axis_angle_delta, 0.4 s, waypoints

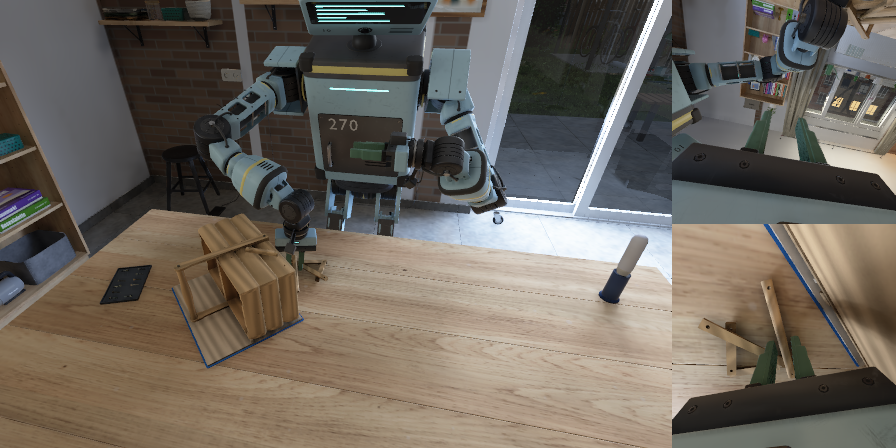R 435 -127 794, -3 -10 -99, 35 -93 8, 21. L 404 40 1150, -1 -100 0, 100 -1 0, 34. Base. Camera 1213 162 1468, -82 -18 -54, -21 98 0

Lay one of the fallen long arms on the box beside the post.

right position: 0.1 0.0 -1.3; rotation: -0.75 -0.27 0.61 0.2
left position: 0.0 0.0 0.0; rotation: 0.37 0.93 -0.07 0.1
